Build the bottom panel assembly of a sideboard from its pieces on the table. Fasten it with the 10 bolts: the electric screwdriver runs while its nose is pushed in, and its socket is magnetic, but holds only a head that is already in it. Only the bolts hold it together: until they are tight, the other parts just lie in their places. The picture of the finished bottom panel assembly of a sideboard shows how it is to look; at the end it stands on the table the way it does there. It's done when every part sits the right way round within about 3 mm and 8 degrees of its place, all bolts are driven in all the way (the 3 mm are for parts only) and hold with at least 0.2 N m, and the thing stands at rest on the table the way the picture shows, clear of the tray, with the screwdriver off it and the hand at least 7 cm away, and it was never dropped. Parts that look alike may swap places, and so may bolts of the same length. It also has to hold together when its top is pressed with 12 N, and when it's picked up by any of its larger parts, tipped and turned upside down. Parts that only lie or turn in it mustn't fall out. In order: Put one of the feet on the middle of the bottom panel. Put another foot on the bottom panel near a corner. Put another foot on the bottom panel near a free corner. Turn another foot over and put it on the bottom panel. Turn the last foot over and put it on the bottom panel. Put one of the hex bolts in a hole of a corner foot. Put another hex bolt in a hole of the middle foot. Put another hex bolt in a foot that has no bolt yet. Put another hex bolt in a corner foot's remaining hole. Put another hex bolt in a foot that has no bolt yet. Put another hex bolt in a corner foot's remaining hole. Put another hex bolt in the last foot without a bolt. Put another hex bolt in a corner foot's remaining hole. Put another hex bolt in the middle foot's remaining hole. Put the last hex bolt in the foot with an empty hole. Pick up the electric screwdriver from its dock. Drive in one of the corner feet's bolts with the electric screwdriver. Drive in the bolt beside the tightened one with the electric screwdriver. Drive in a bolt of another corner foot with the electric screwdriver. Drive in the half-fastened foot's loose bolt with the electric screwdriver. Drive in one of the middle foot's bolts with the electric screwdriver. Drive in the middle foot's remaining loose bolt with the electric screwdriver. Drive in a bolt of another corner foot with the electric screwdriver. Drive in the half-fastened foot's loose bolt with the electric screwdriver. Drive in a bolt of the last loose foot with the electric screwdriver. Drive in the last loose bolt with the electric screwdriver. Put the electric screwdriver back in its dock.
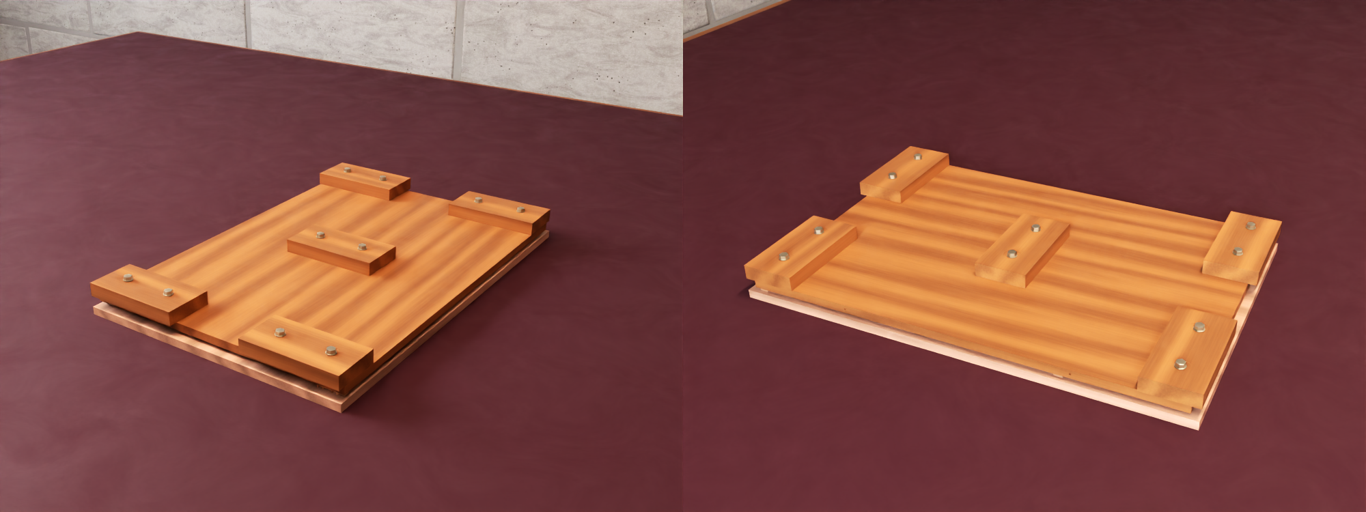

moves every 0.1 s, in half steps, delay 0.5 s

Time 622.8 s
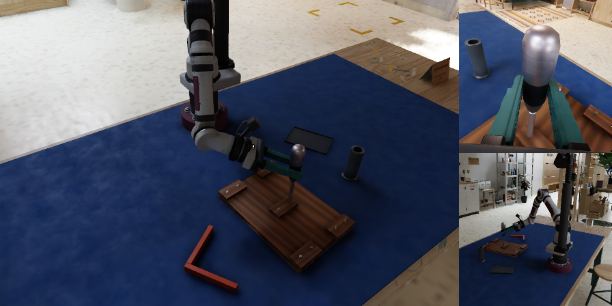C540 R543648406594533486485502401029

hold
hold
R500508500
hold
hold
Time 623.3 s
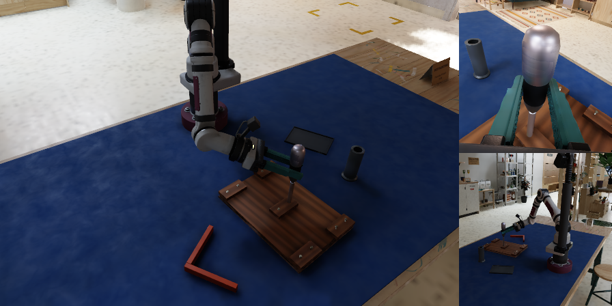C540 R543648406594532486485502401029

hold
hold
R499508502
hold
hold
